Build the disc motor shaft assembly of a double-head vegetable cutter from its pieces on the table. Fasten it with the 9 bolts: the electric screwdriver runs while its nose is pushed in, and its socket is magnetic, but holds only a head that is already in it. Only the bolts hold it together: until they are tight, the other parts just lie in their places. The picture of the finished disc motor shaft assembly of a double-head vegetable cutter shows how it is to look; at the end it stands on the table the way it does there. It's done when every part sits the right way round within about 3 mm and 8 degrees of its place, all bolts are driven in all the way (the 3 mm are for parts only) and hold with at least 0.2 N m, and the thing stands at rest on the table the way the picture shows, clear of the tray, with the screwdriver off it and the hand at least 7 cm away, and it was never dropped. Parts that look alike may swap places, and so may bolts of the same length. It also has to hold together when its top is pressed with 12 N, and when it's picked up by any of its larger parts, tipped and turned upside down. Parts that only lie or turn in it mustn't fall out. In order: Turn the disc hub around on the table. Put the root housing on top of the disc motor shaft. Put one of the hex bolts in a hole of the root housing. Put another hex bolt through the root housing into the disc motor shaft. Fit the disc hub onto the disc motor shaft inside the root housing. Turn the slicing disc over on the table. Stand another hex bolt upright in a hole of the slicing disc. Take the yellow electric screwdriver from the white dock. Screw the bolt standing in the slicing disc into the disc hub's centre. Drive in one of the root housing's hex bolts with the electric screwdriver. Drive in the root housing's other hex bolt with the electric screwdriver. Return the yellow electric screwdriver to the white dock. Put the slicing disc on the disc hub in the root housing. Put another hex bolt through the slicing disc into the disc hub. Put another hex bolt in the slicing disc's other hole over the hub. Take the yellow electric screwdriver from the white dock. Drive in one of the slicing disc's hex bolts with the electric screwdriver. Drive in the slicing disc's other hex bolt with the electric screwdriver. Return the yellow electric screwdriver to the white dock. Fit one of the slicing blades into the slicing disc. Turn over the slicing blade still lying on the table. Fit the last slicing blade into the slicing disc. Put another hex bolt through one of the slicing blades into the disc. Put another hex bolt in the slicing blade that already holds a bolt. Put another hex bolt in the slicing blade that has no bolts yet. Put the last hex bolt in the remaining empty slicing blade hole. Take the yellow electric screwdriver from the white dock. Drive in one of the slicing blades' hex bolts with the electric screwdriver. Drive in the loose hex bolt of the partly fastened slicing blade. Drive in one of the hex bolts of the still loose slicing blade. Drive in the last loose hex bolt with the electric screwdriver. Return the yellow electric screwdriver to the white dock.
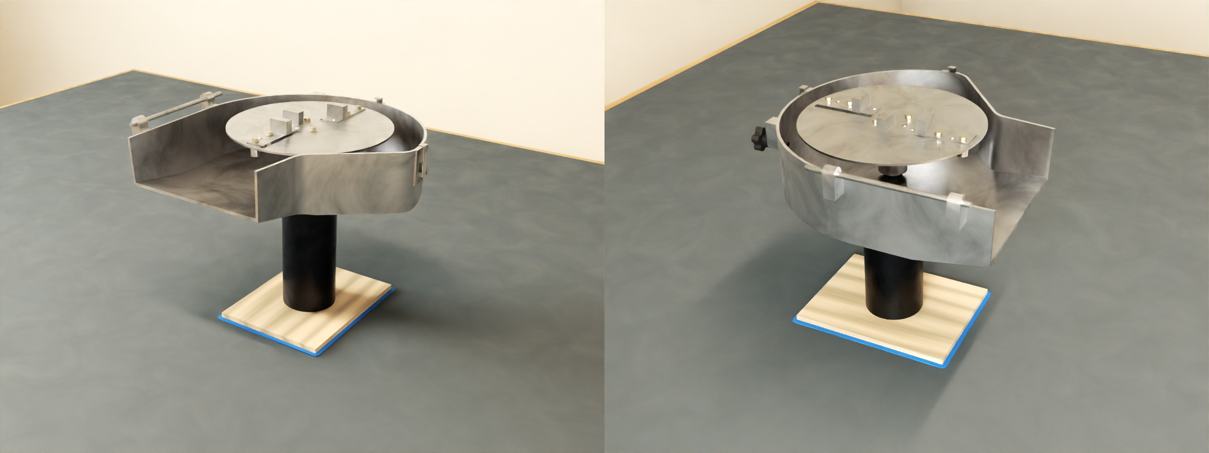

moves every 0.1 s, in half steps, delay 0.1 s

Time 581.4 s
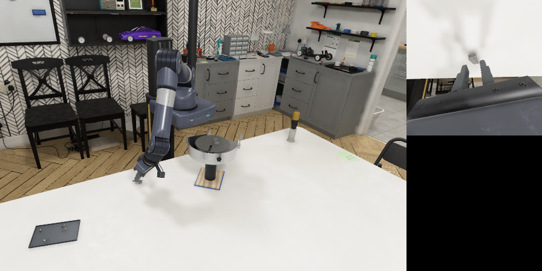C528 R435686497452584526452500413027e467565524

R497512503523500540500
R497514503517500531500
R498510502510498518500
hold
